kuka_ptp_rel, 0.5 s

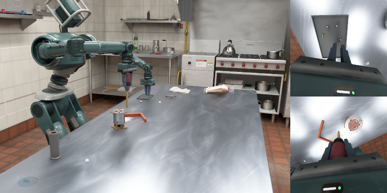R joints 98 28 -96 90 -83 88 -99, 493 -103 235, 0 -1 -100, -34 -94 0, 35. L joints 72 76 -99 79 -89 63 79, 409 529 35, 1 -1 -100, 97 -24 1, 14. Torso joints 396. Base. Camera 1100 -1589 553, -31 92 -24, 95 32 1

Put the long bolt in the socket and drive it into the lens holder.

R: GRIP(0.0)
L: PTP_REL {A1 -1.00, A2 -1.29, A3 -0.09, A4 -2.40, A5 0.76, A6 -0.92, A7 -4.04}
L: GRIP(17.3)
